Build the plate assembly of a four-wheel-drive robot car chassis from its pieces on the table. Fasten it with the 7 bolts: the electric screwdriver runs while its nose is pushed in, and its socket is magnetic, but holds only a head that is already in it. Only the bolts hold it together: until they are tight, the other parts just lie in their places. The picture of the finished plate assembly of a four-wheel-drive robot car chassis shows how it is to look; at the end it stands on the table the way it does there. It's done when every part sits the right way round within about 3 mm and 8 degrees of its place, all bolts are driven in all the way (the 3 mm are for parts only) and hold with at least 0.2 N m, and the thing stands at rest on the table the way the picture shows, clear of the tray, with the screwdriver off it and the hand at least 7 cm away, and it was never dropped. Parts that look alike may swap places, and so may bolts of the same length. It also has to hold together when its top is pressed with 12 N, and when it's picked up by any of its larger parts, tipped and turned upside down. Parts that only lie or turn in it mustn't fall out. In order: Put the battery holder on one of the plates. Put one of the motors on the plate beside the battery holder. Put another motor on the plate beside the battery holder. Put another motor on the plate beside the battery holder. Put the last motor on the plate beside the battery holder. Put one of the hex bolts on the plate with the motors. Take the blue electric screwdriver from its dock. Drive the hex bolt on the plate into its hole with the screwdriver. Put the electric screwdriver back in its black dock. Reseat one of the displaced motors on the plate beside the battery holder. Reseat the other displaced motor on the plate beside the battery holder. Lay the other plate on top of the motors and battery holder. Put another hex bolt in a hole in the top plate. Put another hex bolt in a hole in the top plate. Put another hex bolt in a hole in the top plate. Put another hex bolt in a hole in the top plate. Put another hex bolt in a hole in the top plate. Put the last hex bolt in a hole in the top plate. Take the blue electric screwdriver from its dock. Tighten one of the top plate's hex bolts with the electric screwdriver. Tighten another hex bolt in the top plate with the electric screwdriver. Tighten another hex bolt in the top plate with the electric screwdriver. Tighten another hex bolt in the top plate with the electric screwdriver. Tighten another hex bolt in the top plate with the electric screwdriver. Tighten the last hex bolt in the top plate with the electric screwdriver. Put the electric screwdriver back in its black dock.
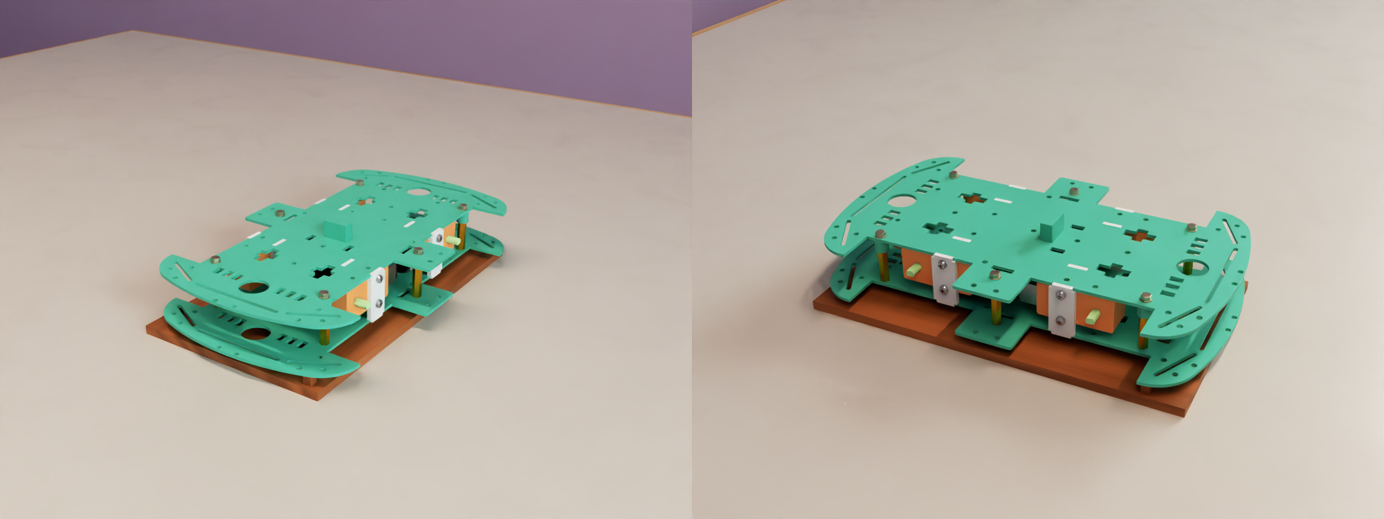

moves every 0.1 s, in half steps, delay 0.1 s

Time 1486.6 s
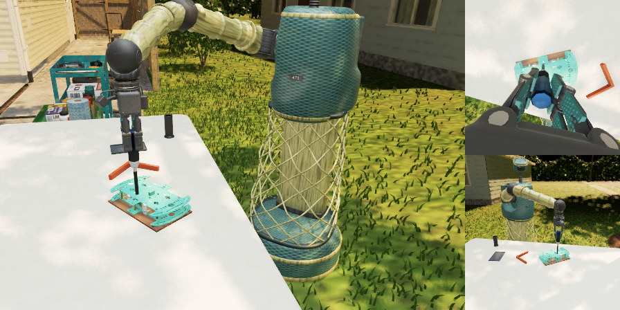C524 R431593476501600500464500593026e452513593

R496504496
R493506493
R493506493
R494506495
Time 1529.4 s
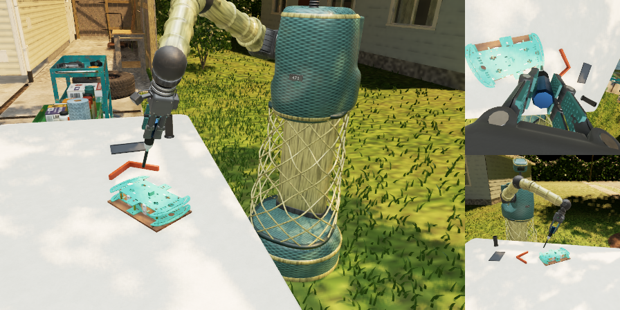C524 R440589495468589534471457586026e465497590

R437496557499510499500 B500500458
R428496570499512499500 B500500446
R435496571500512500500 B500500437
R451496563500510500500 B500500430
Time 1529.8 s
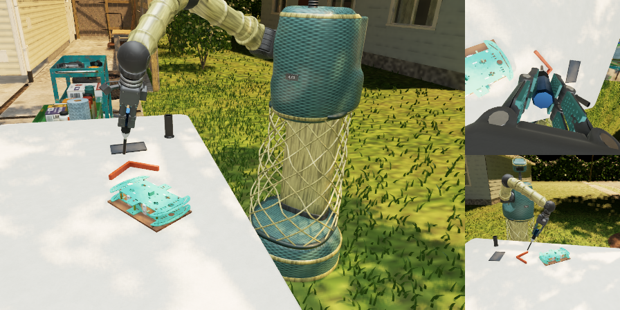C524 R411589524474589538487458590026e451494611

R467496551500508500500 B500500426
R479494538 B500500426
R491496519501502501500 B500500430
R505498494501500501500 B500500435
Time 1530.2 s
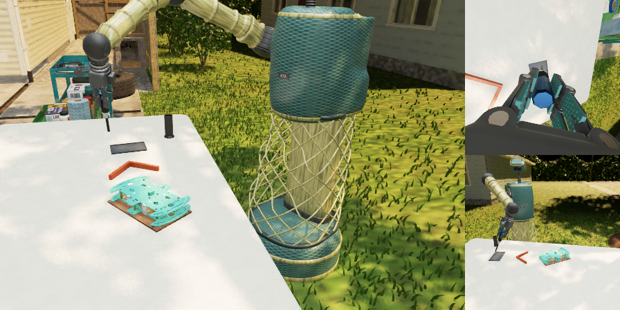C524 R373589585487589544513458590026e435492661

R516498471501496501500 B500500444
R520496448501494501500 B500500456
R525496428501492501500 B500500470
R530498408500488500500 B500500485
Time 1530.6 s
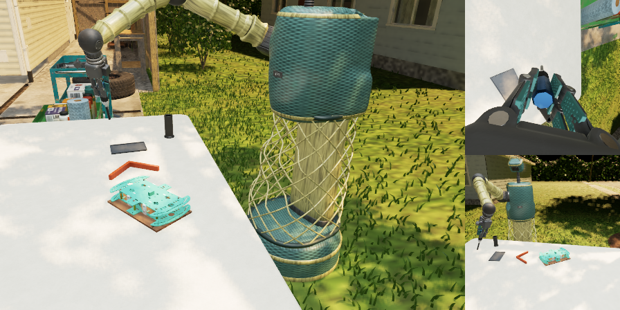C524 R364589612493589545525458587026e435494675

R534498401500486500500
R531498412501488501500
R523498440
R511498470500496500500
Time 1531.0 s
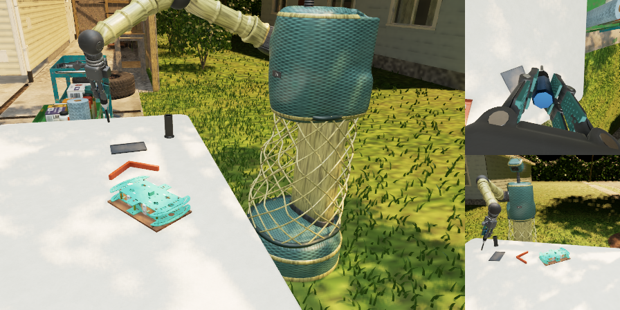C524 R369589597489589545519457588026e439497664

R504498490
R501498496
hold
hold
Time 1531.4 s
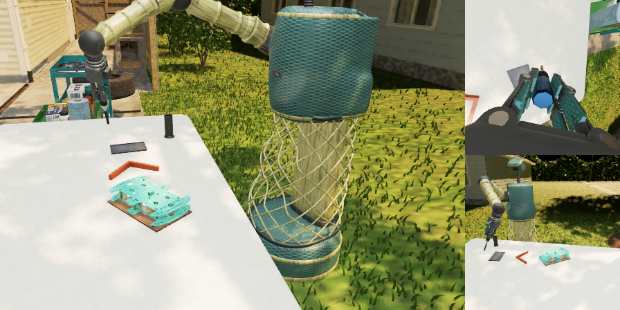C524 R370589594489589545517457589026e439498663

R500498503
hold
R501498499
hold
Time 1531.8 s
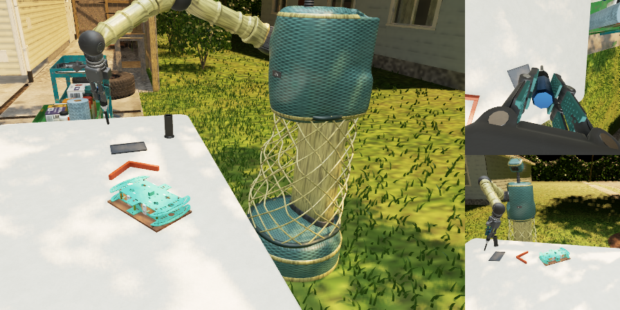C524 R369589594489589545517457589026e439498663

hold
hold
hold
hold
hold
